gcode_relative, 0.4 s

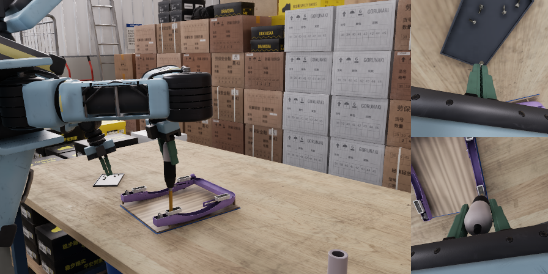R 440 -225 210, 20 -3 -98, -16 -99 0, 35. L 501 245 52, 18 -22 -96, 89 -39 25, 2. Base. Camera -234 -1089 514, 67 71 -22, 72 -69 -2

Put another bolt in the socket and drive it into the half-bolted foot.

T1 G91 G1 X-0.3 Y0.1 Z-1.3 A0.0 B0.0 C0.0 S0.0
T2 G91 G1 X4.4 Y-23.4 Z8.6 A0.4 B-10.7 C-11.4 S0.0
